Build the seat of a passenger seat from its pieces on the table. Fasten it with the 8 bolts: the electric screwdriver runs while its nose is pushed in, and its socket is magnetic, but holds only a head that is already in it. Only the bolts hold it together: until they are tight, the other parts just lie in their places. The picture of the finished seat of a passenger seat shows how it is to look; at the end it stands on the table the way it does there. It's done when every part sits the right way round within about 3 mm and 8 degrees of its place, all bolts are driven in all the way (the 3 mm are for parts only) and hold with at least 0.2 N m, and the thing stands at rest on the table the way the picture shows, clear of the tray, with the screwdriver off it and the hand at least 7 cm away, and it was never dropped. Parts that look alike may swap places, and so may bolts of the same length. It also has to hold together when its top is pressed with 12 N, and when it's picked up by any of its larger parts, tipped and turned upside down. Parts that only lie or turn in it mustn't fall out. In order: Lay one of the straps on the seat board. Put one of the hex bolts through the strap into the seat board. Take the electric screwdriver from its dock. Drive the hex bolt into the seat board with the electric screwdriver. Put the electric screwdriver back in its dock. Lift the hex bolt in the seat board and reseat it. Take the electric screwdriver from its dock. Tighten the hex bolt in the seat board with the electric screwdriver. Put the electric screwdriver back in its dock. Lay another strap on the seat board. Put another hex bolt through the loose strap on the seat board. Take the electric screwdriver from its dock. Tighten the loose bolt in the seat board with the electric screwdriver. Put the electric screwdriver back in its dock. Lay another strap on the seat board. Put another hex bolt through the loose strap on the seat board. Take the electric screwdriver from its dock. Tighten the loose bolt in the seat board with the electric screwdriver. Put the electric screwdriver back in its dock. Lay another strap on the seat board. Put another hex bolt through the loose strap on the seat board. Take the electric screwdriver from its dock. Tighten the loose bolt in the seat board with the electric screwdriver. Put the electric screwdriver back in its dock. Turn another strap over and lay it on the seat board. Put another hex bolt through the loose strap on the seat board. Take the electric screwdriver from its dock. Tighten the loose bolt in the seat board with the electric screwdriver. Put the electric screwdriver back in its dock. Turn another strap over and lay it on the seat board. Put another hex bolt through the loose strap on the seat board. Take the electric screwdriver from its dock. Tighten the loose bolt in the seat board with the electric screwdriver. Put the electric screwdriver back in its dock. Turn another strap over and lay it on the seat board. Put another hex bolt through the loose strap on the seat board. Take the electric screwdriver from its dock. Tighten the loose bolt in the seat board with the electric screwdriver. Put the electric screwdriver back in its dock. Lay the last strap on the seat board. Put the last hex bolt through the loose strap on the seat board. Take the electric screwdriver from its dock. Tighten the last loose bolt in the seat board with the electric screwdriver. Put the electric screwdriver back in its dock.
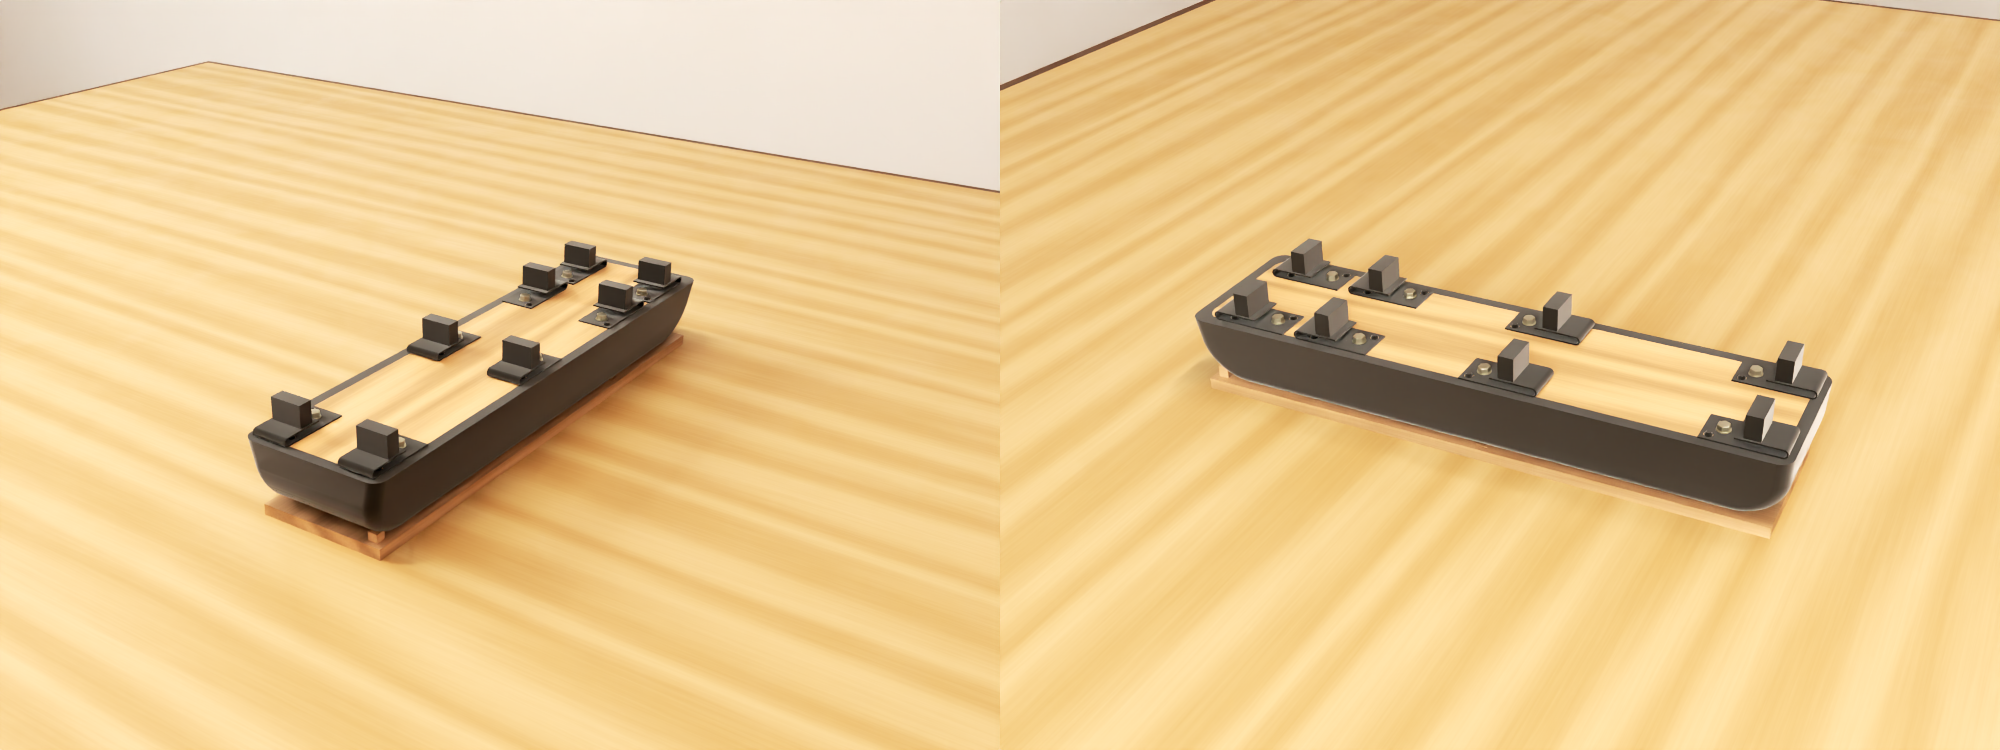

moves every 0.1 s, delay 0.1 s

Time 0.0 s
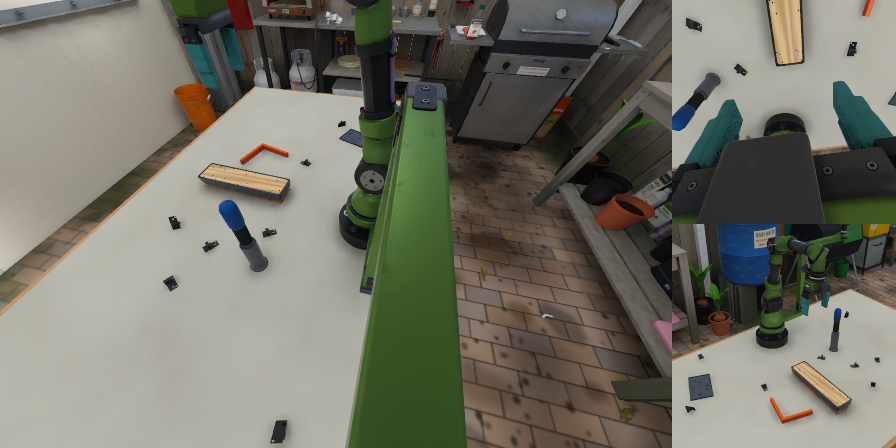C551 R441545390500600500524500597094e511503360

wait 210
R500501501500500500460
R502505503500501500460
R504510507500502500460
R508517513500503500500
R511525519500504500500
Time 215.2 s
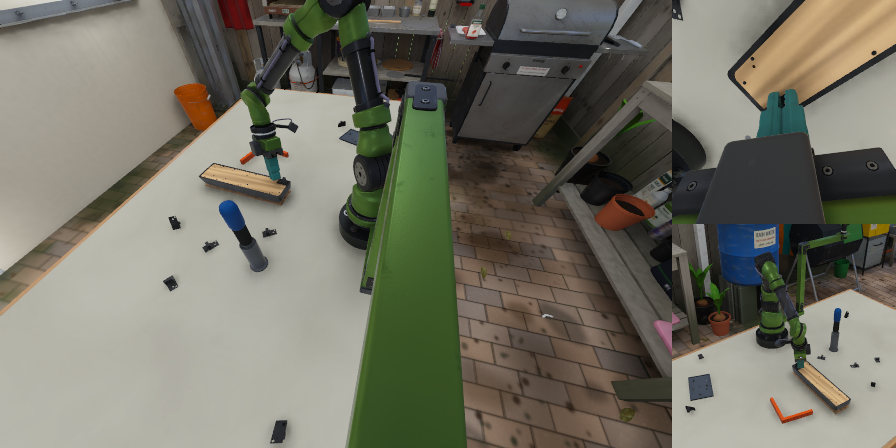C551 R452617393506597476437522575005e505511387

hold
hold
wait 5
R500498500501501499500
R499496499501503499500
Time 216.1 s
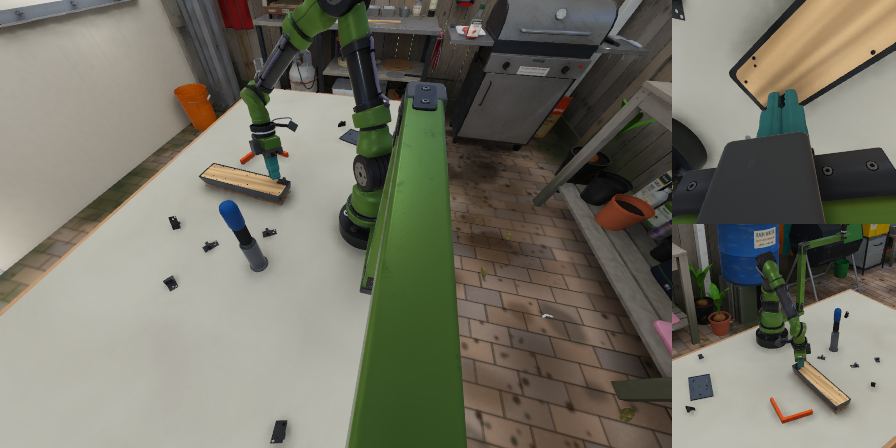C551 R452617393506597476438522575005e505511387

R499496499503509499500
R500496498504515498500
R499497497506522497500
R498498497508527497500
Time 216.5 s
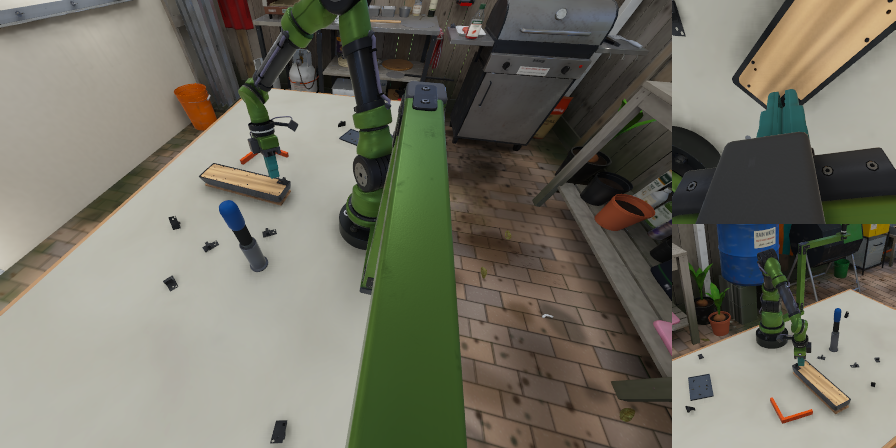C551 R452615392505598480452520585005e505510384

R498499497509531497500
R499499497509532498500
R499499497508532499500
R499499497507531500500
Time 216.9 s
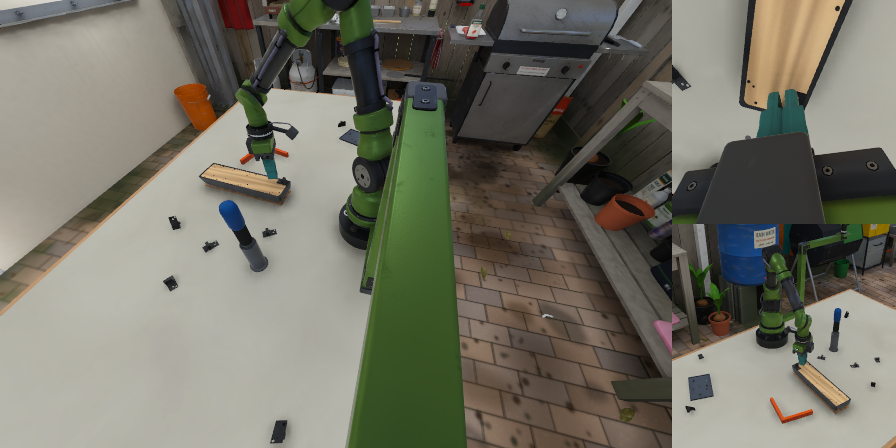C551 R451614391502600492496508600005e505507376

R499500497506526500500
R498502498505519500500
R498503499503512500500
R499504500501506500500
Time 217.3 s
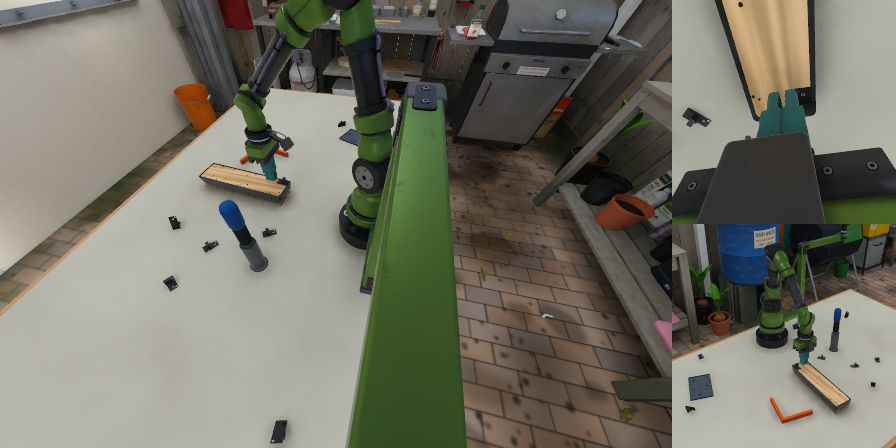C551 R450615390500600500530500595005e505506371

R500504500
hold
hold
hold
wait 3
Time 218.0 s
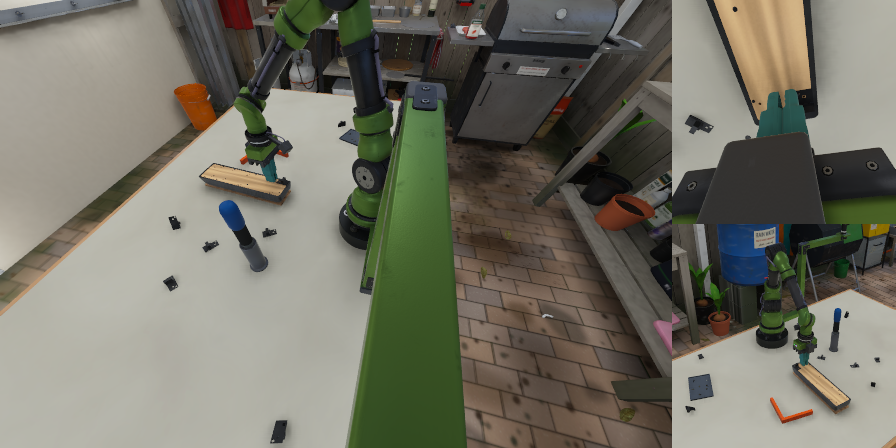C551 R450616390500600500533500594005e504506372

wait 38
R500500501
R501502504
R502505507
R503507510
R503507510
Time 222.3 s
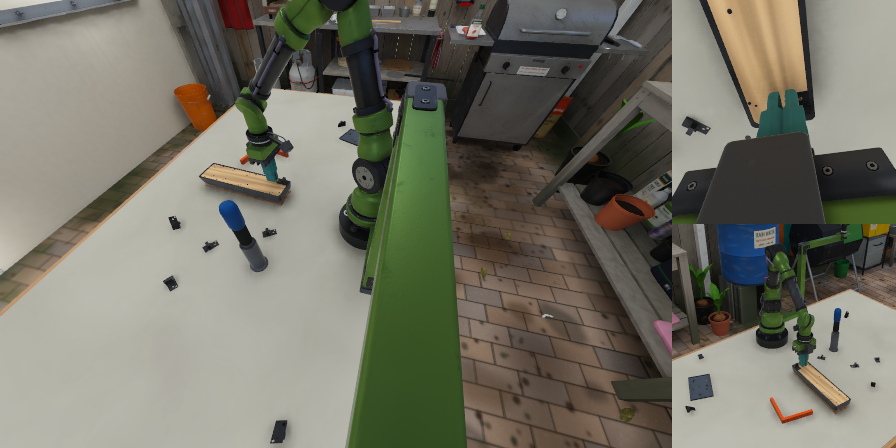C551 R450617391500600500533500594005e504506373

R502506506
R501504502
R500503500
R500503500
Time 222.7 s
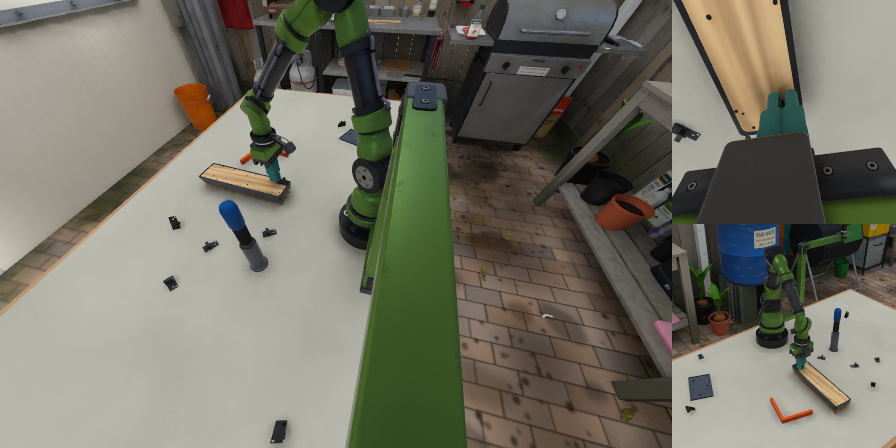C551 R451620394500600500533500594005e503507375

hold
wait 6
R500502499
R500500499
R501499500
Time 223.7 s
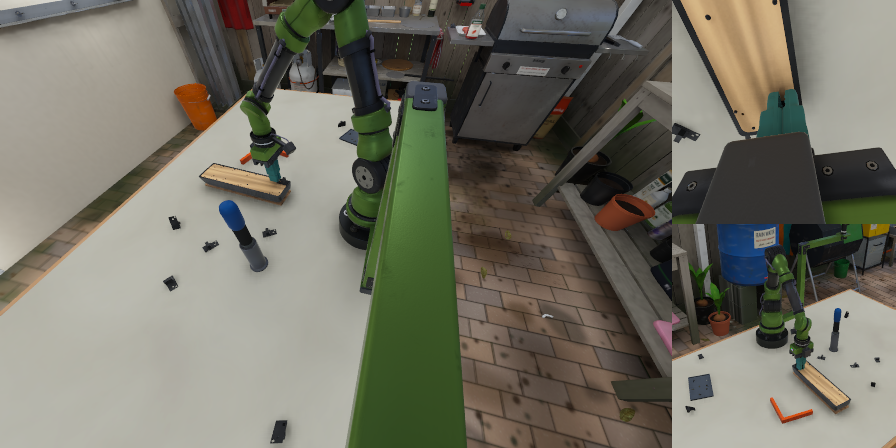C551 R451620394500600500533500594005e503507375

R500499501
R500499501
R501499502
R501500502
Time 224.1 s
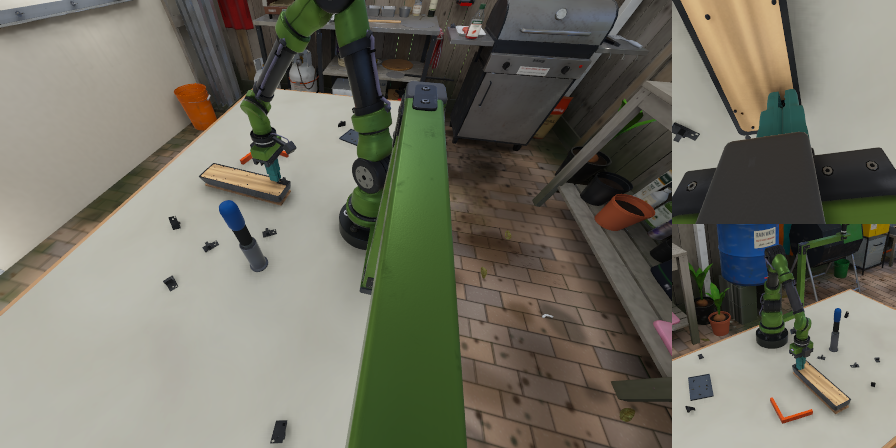C551 R452619395500600500533500594005e503507375

R501501501
R500502500
R500502500
hold
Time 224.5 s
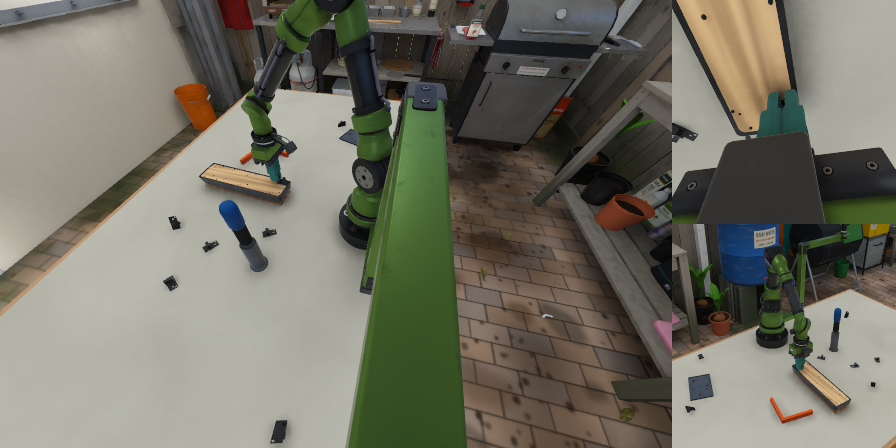C551 R452620395500600500533500594005e503507375

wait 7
R500501499
R500502499
R500503500
R500503500
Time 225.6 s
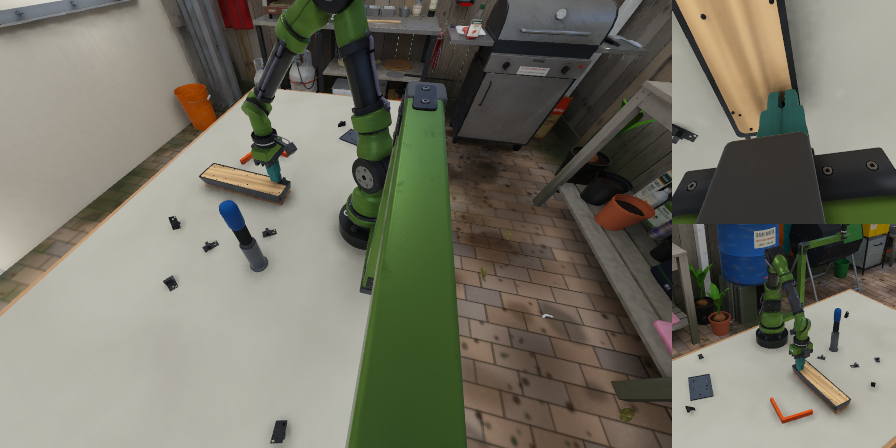C551 R452620395500600500533500594005e502507375

R500502500
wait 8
R500502500500500500514
R500502500500500500508
hold
hold
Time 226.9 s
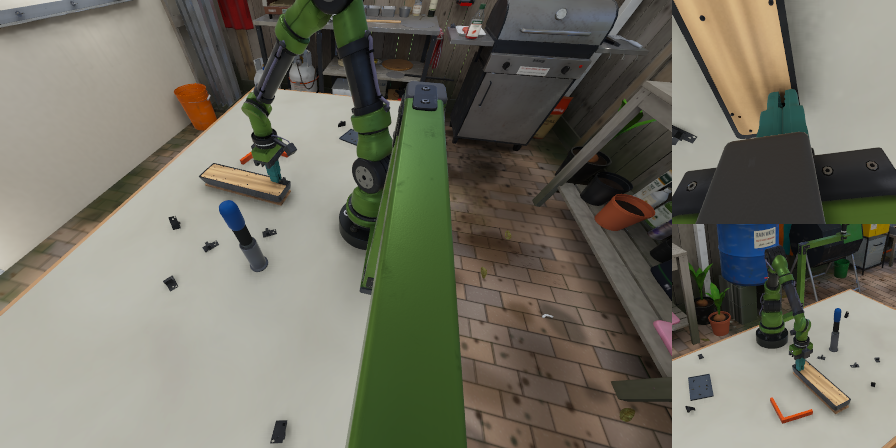C551 R452621395500600500533500594005e502507376

R500499500
R500496500
R499492500
R496487501500500499500
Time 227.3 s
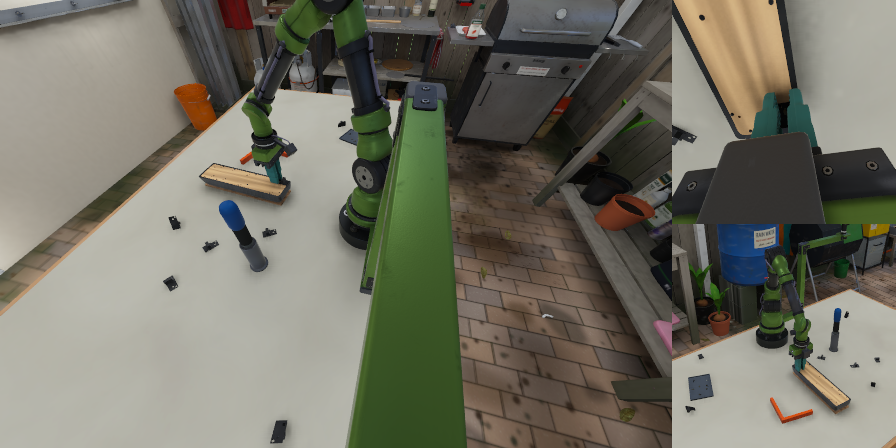C551 R452621395500600500533500594013e502507375

R494485502499500497500
R494487502499500497500
R496490501499500497500
R498495500
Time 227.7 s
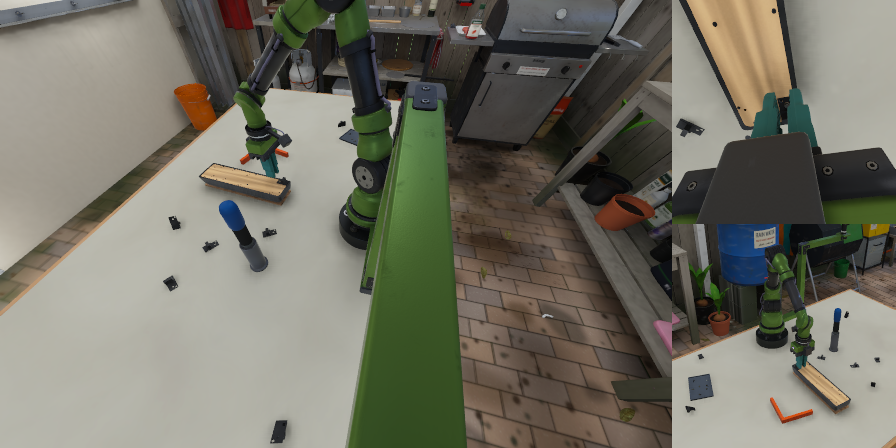C551 R450615396503600499533499594013e503507374

R499499500
hold
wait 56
R500499501500501500500
R500498501500504500500
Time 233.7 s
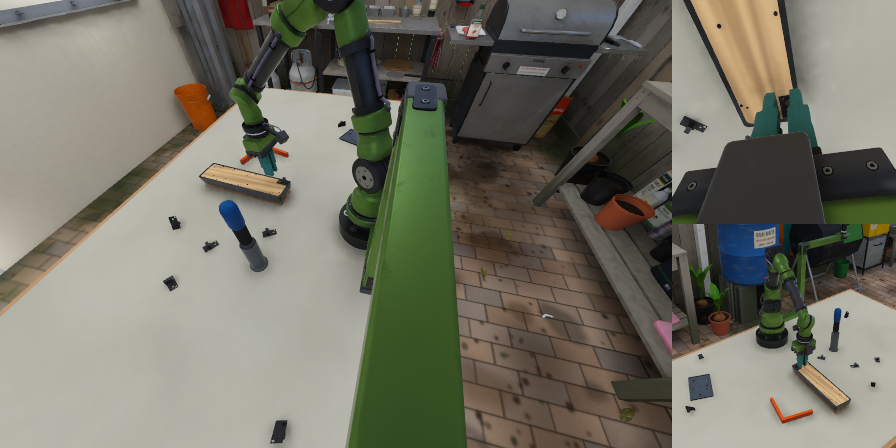C551 R449614396505600499533499594013e502507374

R500495501500508501500
R500491500501513501500
R500488500501519501500
R499484500501526501500
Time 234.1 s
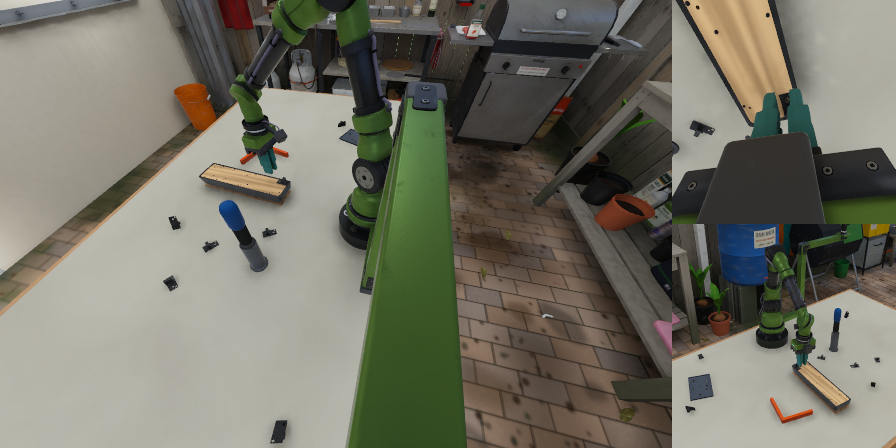C551 R449611396504600499544499590013e504506373

R499481500502529501500
R499480500502530501500
R499482501501529501500
R500485500500525501500
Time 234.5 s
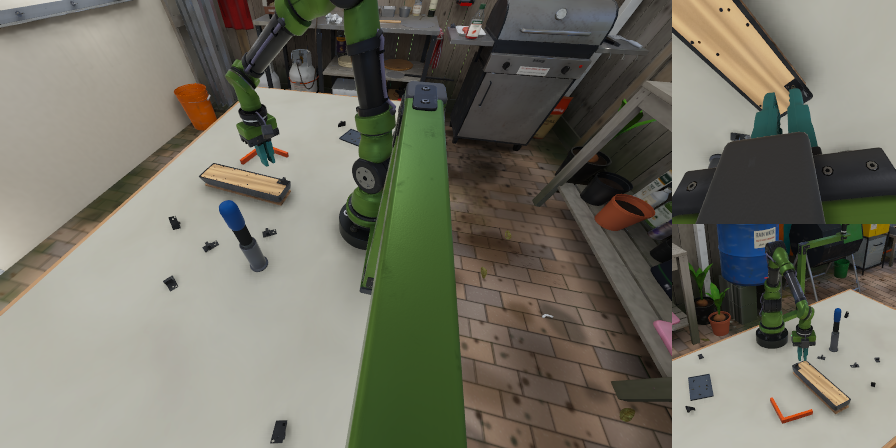C551 R449604396502600500577498564013e507504368

R500489500500519501500
R500493500500512501500
R500496500500506501500
R500498500500503500500
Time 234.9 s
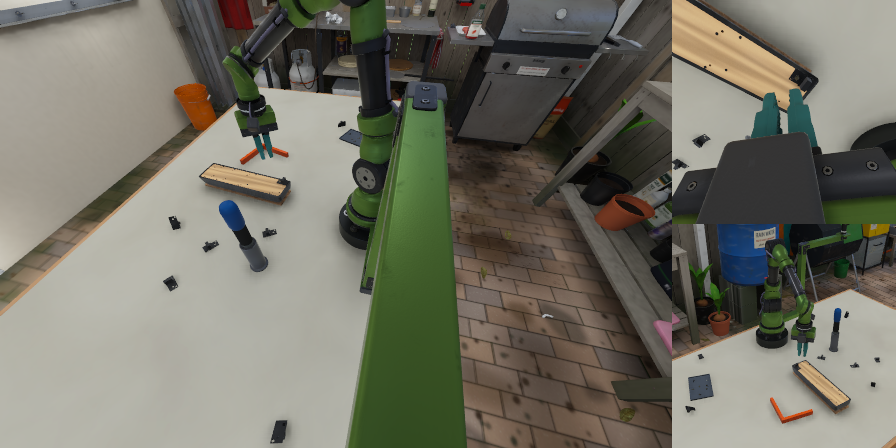C551 R449598396500600500592500539013e510503366

hold
hold
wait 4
R500500499500499500540
R501499496500497500540
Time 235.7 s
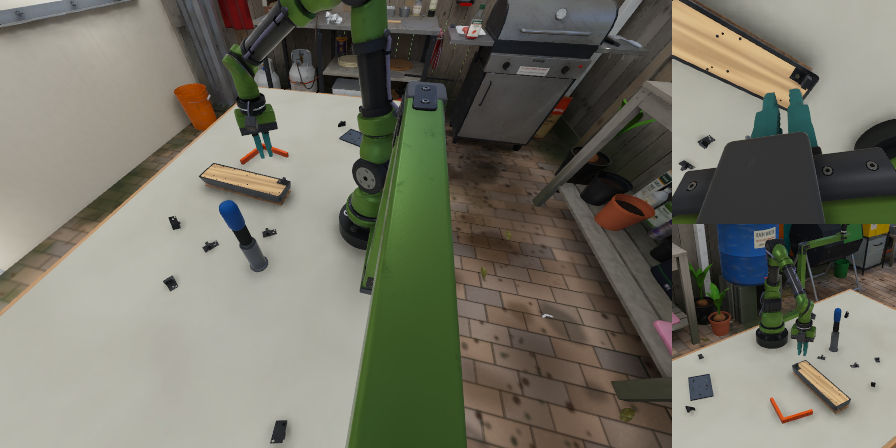C551 R449598396500600500593500536013e510503365

R503498491500494500540
R506495484500489501540
R508492477500484501540
R509490469500479500534
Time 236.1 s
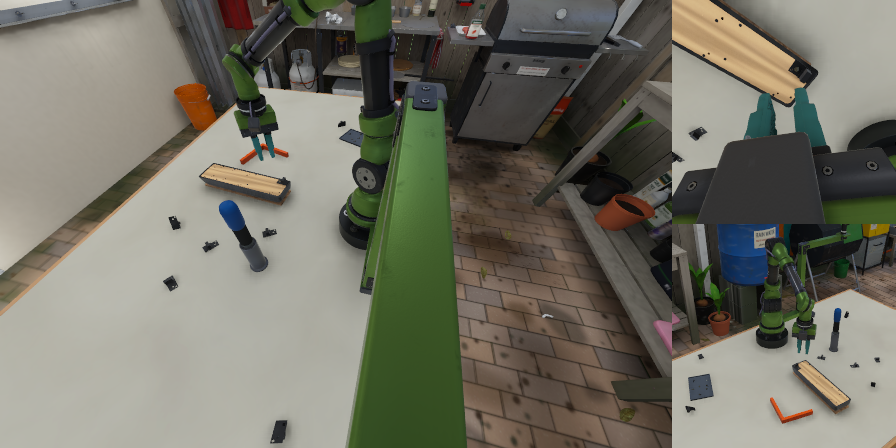C551 R450597392500600500589500545030e512503363

R512488462500474500500
R515487457500470501500
R516487453500467501500
R515487453500466501500
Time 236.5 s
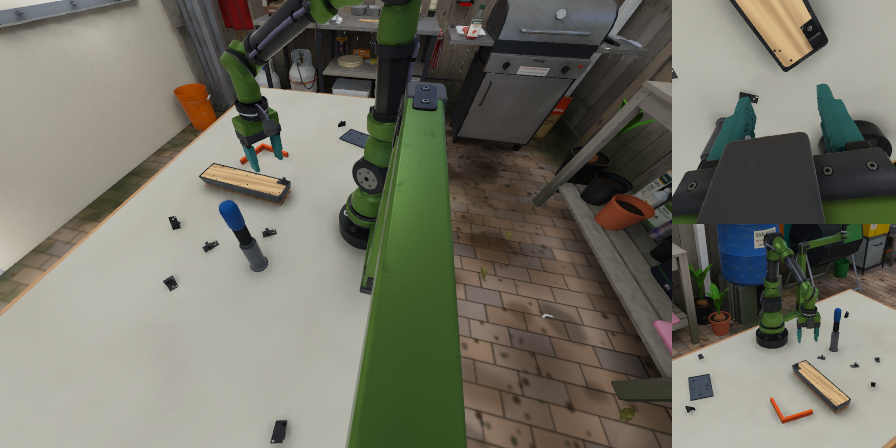C551 R455592376498600500566501575064e523501353

R514488453500466501500e528504480
R515490453500466501500
R516492454500466501500
R515494454500467501500
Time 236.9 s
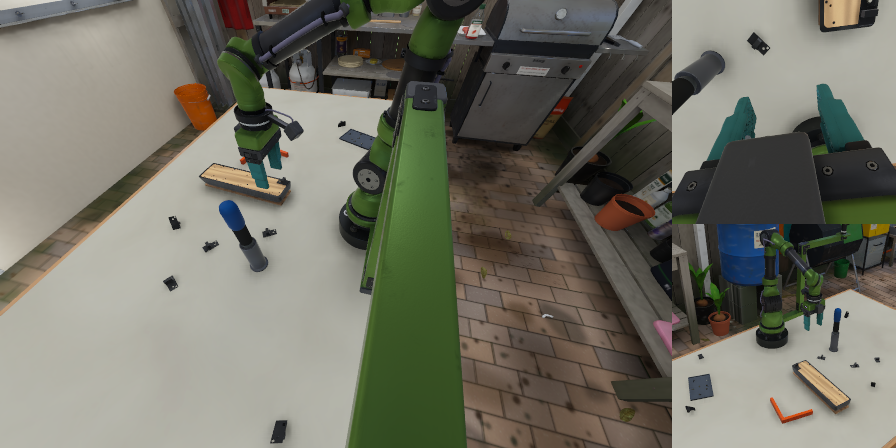C551 R461587356496600500520501598064e536503344

R511497456500469501500
R505500461500473501500
R498504468500479500500
R488509475500487500500
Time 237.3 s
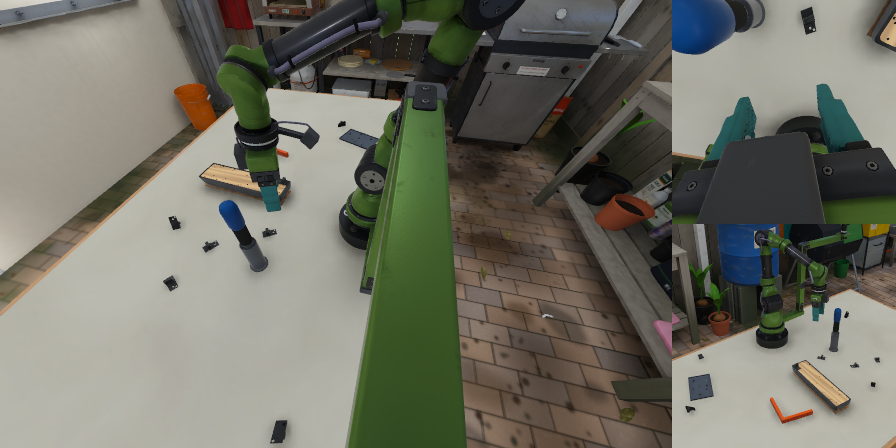C551 R466585337495600499474500597064e543504344

R480512482500493500500
R476514487
R475513489
R476510489
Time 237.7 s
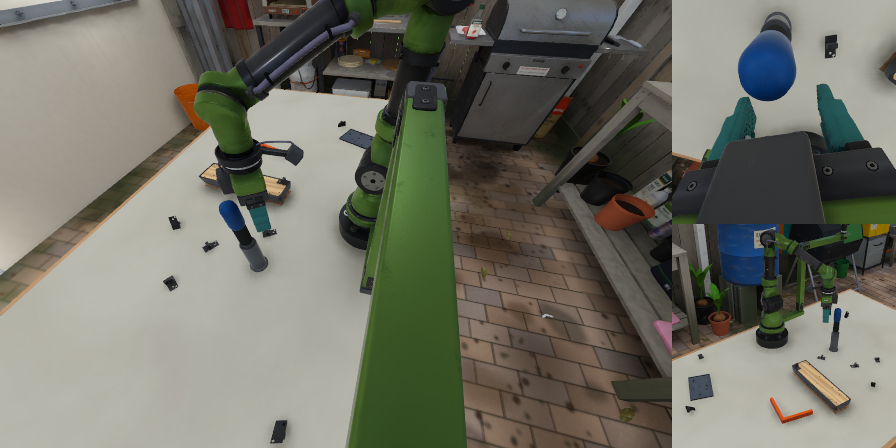C551 R459590328496600499461499592064e530502348

R480506490
R485503492
R489502495499500501460
R495501498499500501460
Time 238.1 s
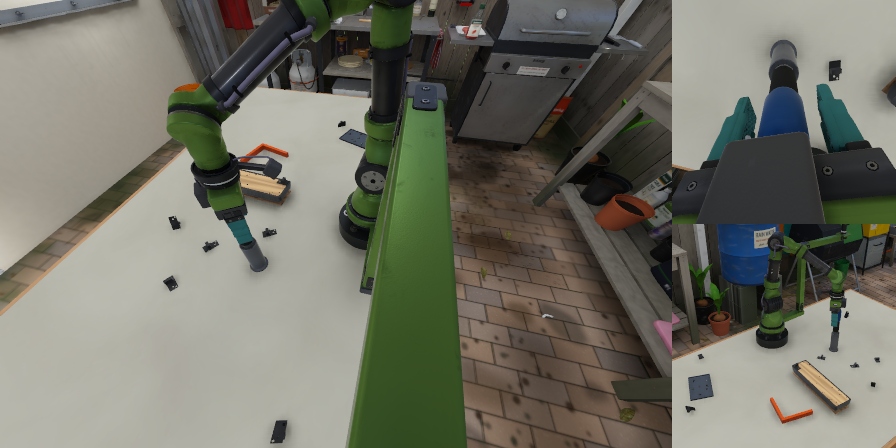C551 R450593324496600499462499592064e517502352

R499500500500500500460
hold
R500500500500500500460
R500500500500500500460
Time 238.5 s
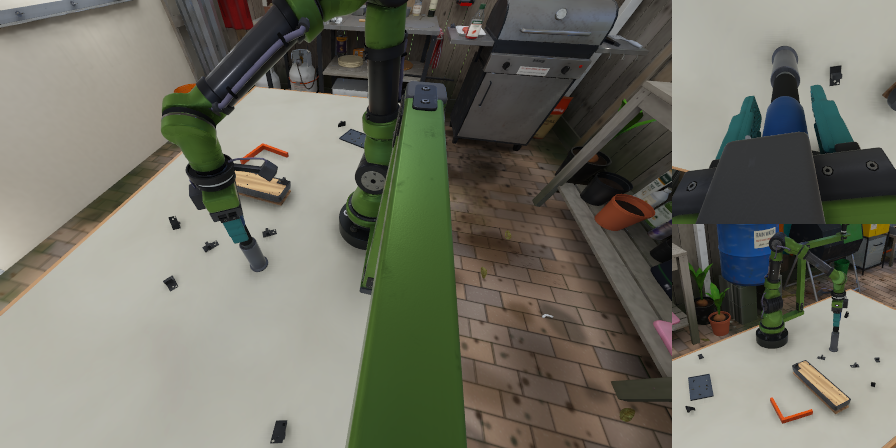C551 R449593323495600498462500592045e515502353

R500500500500500500490
R500500499500500500490
R500500499500500500490
hold
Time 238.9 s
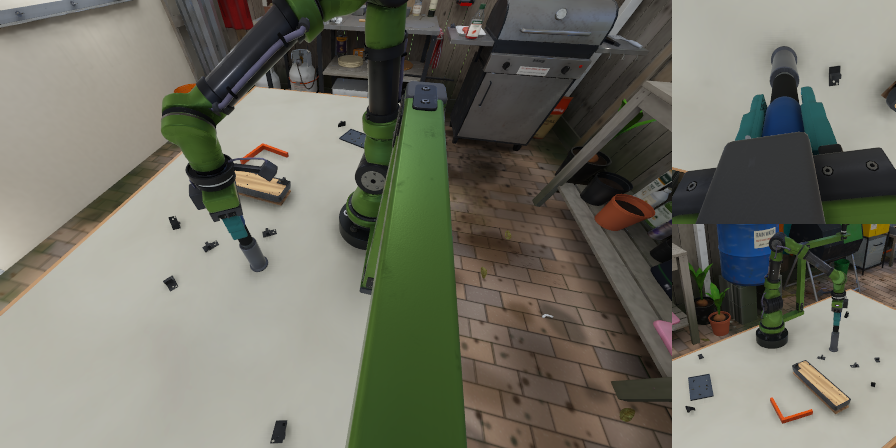C551 R448593324495600499462499592035e515502353

hold
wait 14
R500499500
R501495500499500500500
R501488500
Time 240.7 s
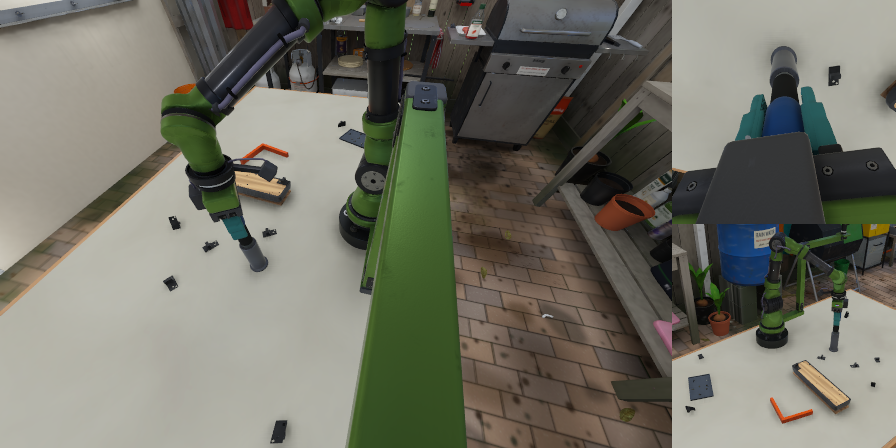C551 R449593323495600499462499592035e516502353

R500478499
R499469499
R499463499
R499462499
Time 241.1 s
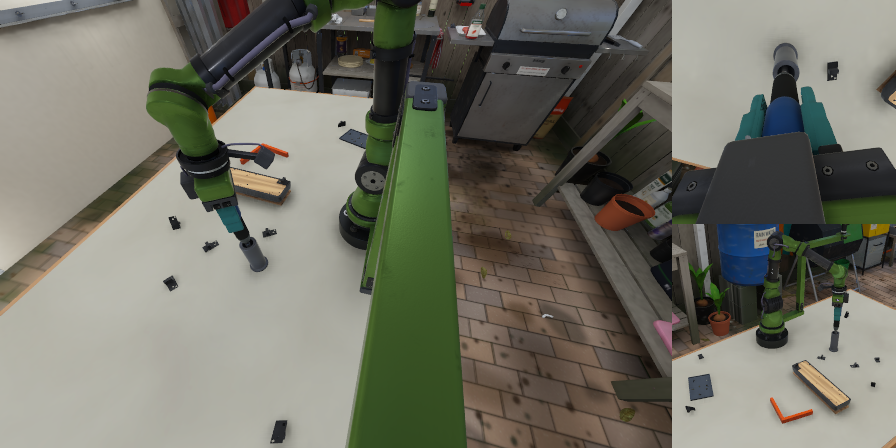C551 R449585323495600498462500592035e520502351

R500462501
R501463504
R500473512
R498485520
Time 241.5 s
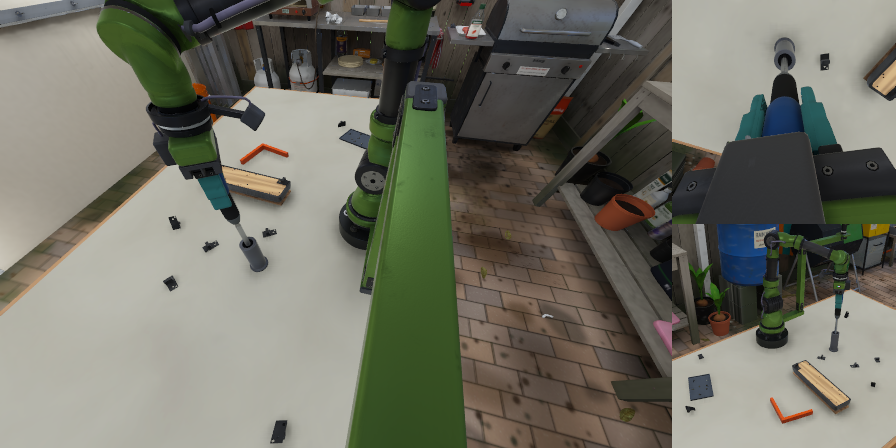C551 R449568324495600498462500592035e525501350

R497495532
R497500543
R497505549
R498507552
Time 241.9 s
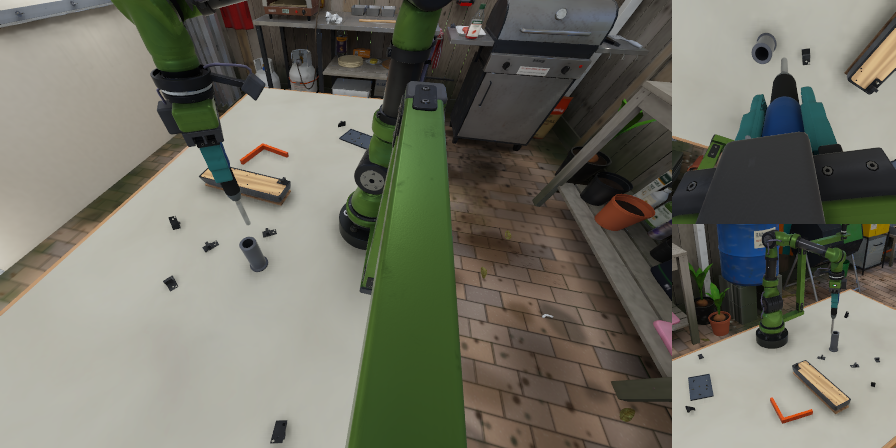C551 R448565337495600498462500592035e528502349

R501507554
R504506555501500500500
R507507554
R510509552
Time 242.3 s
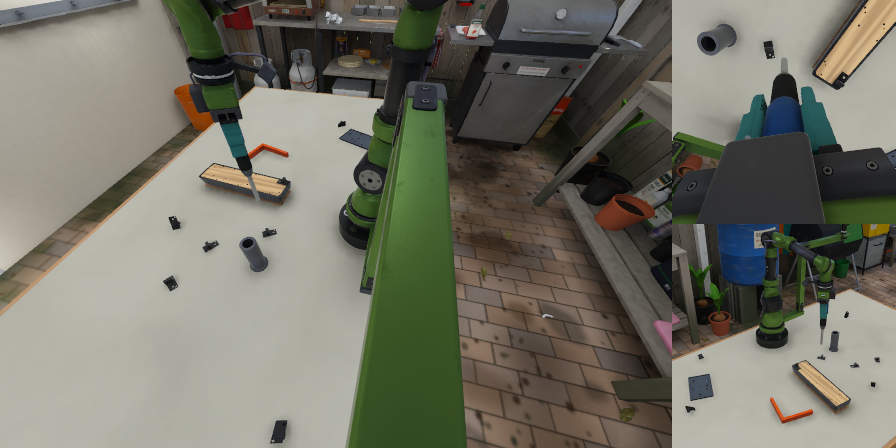C551 R448568360495600498462500592035e528502350

R512511549
R513512545
R511513538
R509512529
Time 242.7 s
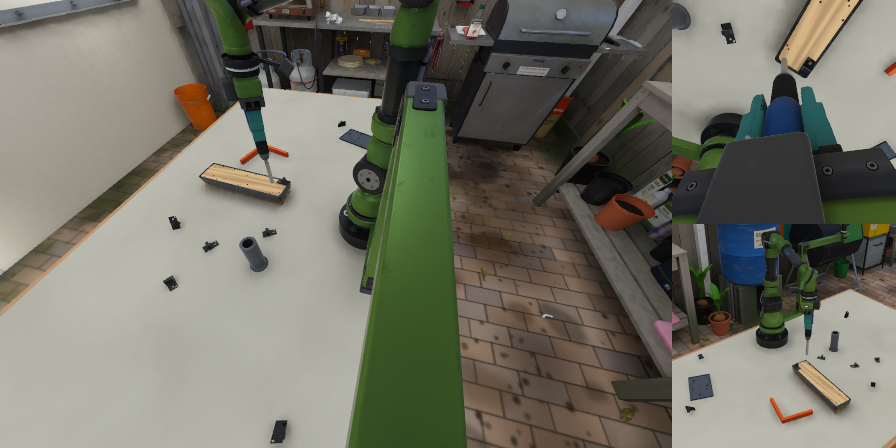C551 R454574384495600499462499592035e526501352

R505510517
R502508506
R501504501
R500501500
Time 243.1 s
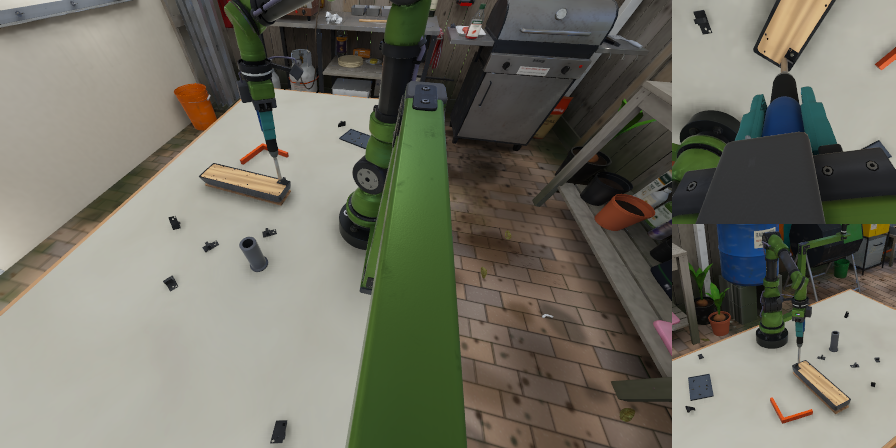C551 R456578390495600499461499592035e524501354

hold
hold
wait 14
R498499503
R496500506
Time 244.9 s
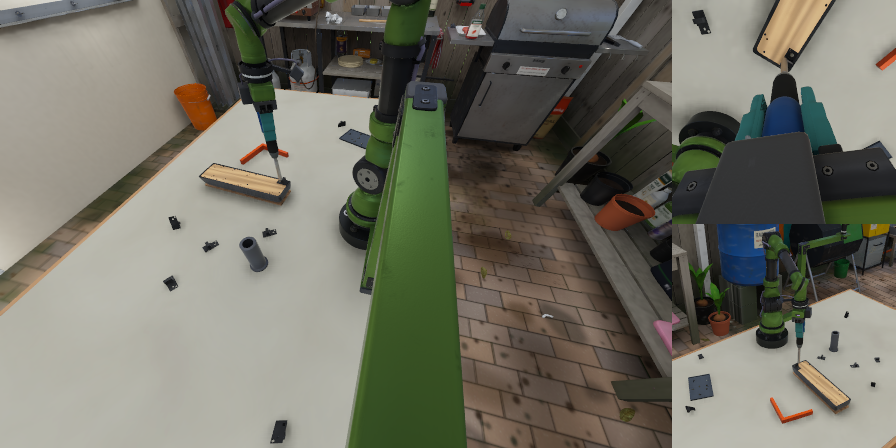C551 R456579390495600499462499592035e524501354

R495501507
R496503507
R497503505
R499503502
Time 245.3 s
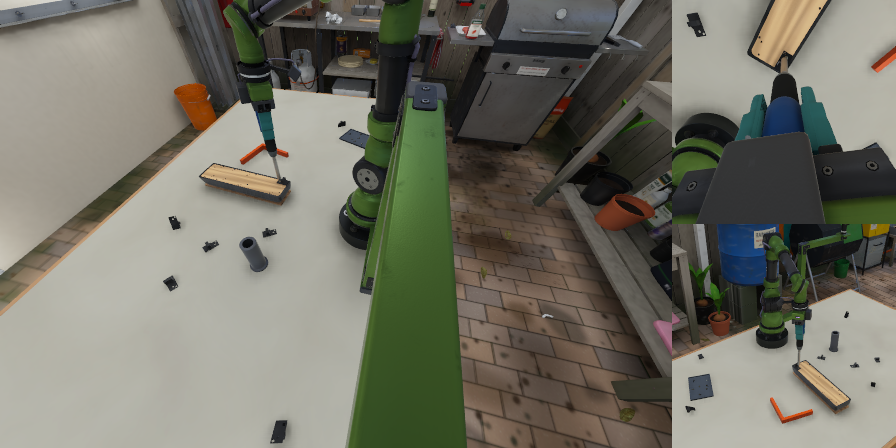C551 R455580393495600499462499592035e522501356

R500504500
R500504500
hold
hold
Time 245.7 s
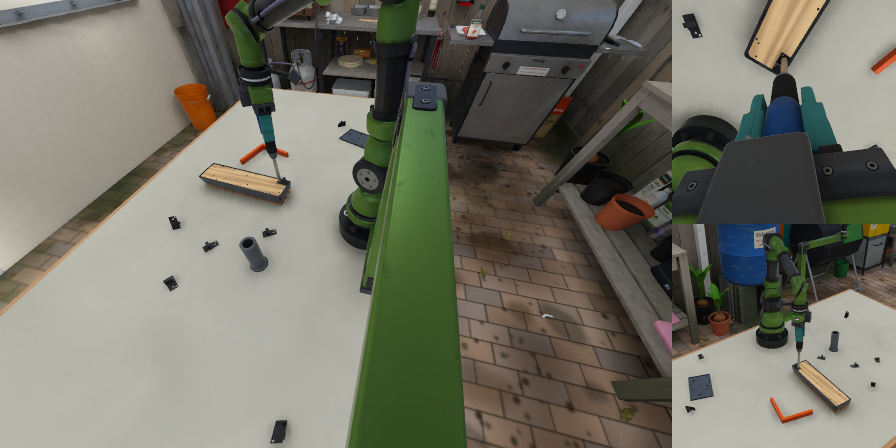C551 R454582394495600499462499592035e521501356

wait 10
R500500500
hold
R500502500
R500502500
hold
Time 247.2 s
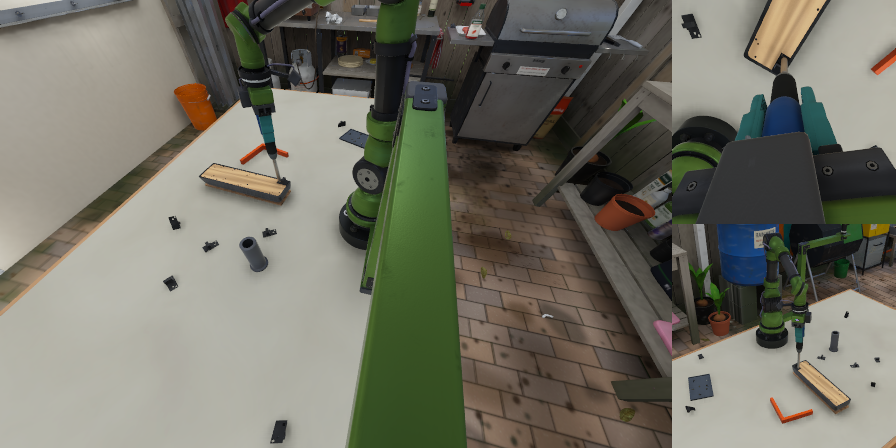C551 R454582394495600499462499592035e521501356

hold
R500501500
hold
hold
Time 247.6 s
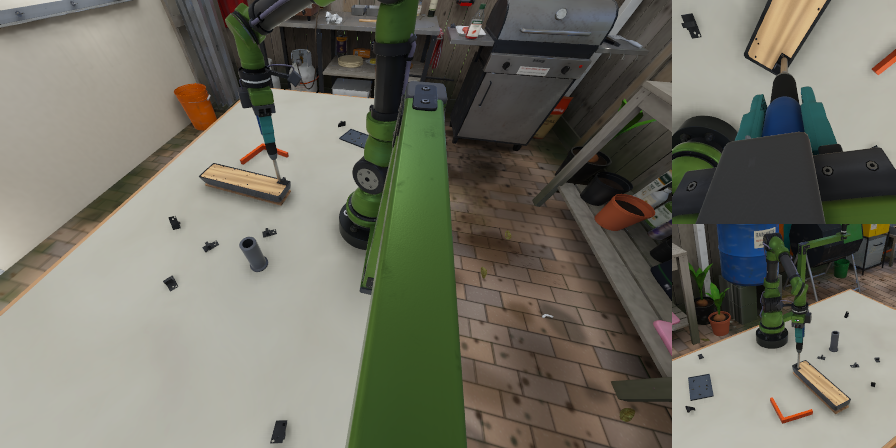C551 R454582394496600499462499592035e520501357

hold
R500500500501500501500
hold
R499501500
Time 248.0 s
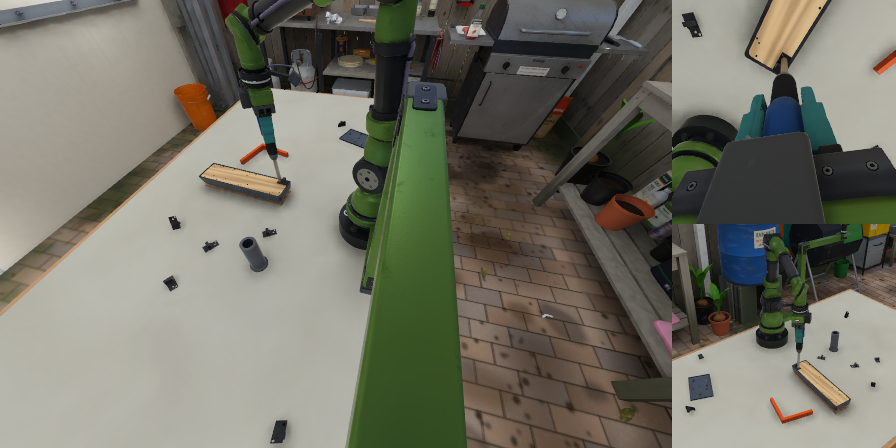C551 R454582393496600498462500592035e520501357

R499502500
R499503500
R499504500
R499504500
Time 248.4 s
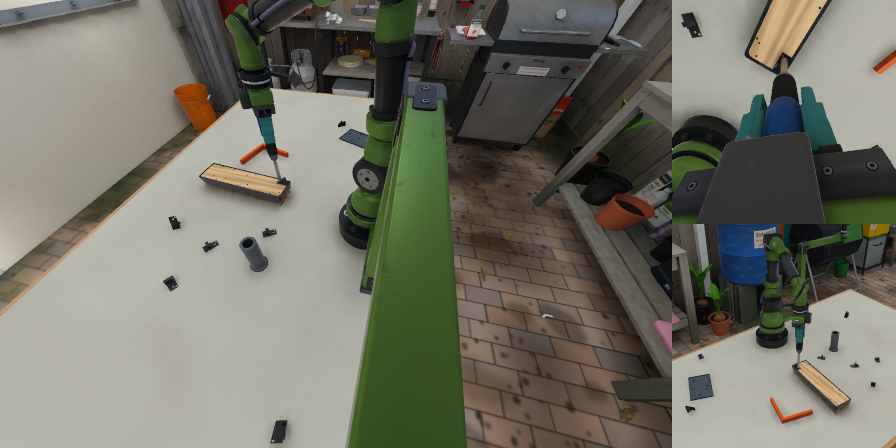C551 R454583393496600499462500592035e520501357

R499505500
hold
R500503500
R500503500
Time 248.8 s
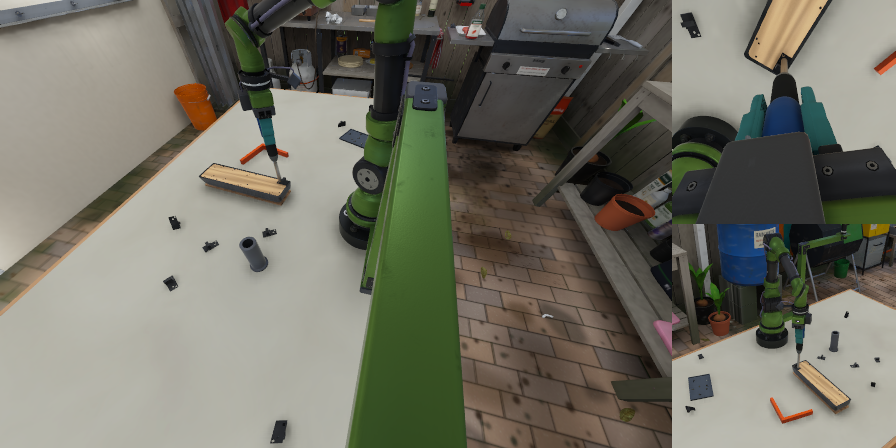C551 R454584393496600499462500592035e520501357

hold
hold
R499504501
hold
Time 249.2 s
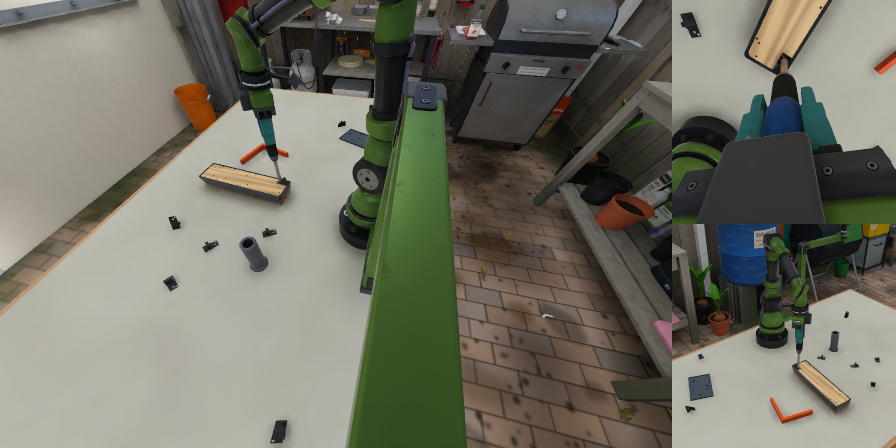C551 R454584393496600499462500592035e520501357

hold
hold
R499504500
hold
hold
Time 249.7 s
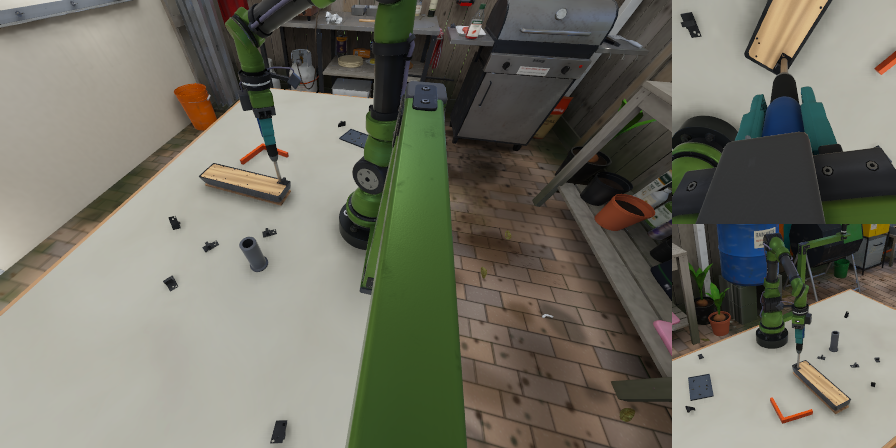C551 R454584393497600499462500592035e520501357

R499504501
hold
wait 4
R500505500
hold
